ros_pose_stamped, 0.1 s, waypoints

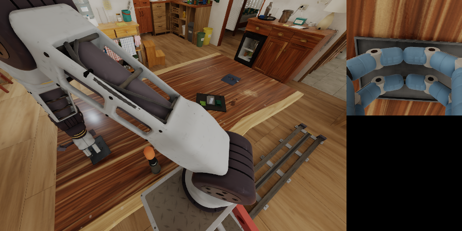R 725 361 778, -5 12 -99, 97 25 -2, 0, tips 19 -7 130, 18 6 130, -18 9 131, -18 -9 131. Base. Head -34 50. Camera 277 147 1373, 53 -36 -77, -56 -83 0
pose: {position: {x: 0.7245, y: 0.3611, z: 0.7784}, orientation: {x: -0.612, y: -0.788, z: -0.034, w: 0.057}}
gripper: {position: 0.0000}
thumb: {thumb_x: 0.0185, thumb_y: -0.0075, thumb_z: 0.1298}
index: {index_x: 0.0184, index_y: 0.0063, index_z: 0.1300}
middle: {middle_x: -0.0184, middle_y: 0.0089, middle_z: 0.1308}
ring: {ring_x: -0.0184, ring_y: -0.0087, ring_z: 0.1307}
base: {forward: 0.0000, left: 0.0000, turn_left: 0.000}
head: {pan: -0.595, tilt: 0.873}

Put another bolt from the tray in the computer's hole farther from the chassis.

pose: {position: {x: 0.7247, y: 0.3610, z: 0.7982}, orientation: {x: -0.611, y: -0.788, z: -0.034, w: 0.057}}
gripper: {position: 0.0004}
thumb: {thumb_x: 0.0185, thumb_y: -0.0065, thumb_z: 0.1303}
index: {index_x: 0.0184, index_y: 0.0046, index_z: 0.1289}
middle: {middle_x: -0.0184, middle_y: 0.0049, middle_z: 0.1289}
ring: {ring_x: -0.0184, ring_y: -0.0047, ring_z: 0.1288}
base: {forward: 0.0000, left: 0.0001, turn_left: 0.000}
head: {pan: -0.583, tilt: 0.873}
